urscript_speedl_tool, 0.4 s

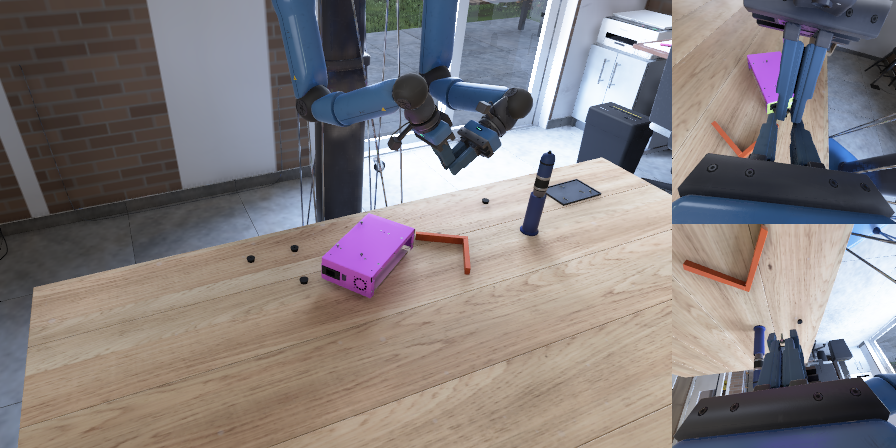R 269 568 1116, 49 83 26, -47 0 88, 6. L 284 594 1124, -73 57 -39, -47 0 88, 22. Base. Camera 1547, 0 56 83, 100 0 0

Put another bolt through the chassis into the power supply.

speedl(in_tool([0.023, -0.004, -0.019, 0.00, 0.02, 0.02]), a=5) # right
rq_move(255) # right
speedl(in_tool([-0.020, -0.009, -0.078, 0.00, -0.19, 0.39]), a=5) # left
rq_move(136) # left
set_base([0.000, 0.000, 0.000])
